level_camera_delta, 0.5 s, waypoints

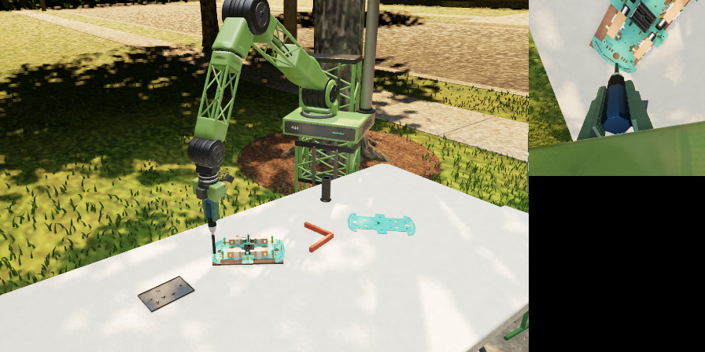R -195 728 1277, 0 100 0, 78 0 -63, 28. Base. Camera 1641, -1 41 91, 100 2 0

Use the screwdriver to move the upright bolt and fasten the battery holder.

R500506500500500500487 B500500500
